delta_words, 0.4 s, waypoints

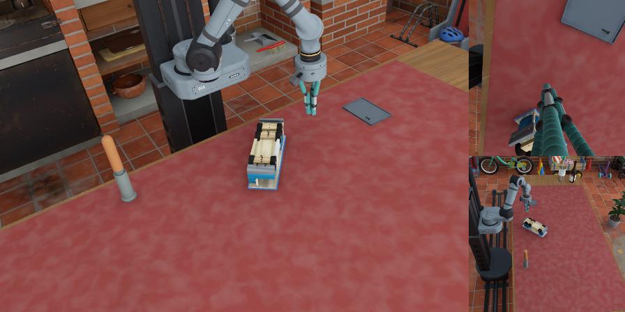R 159 843 1245, 0 100 0, 100 0 0, 5. Base. Camera 906, -8 63 77, 99 13 0

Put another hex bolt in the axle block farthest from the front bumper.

R right 1 away 1 tipaway 0 close 5 B501449500
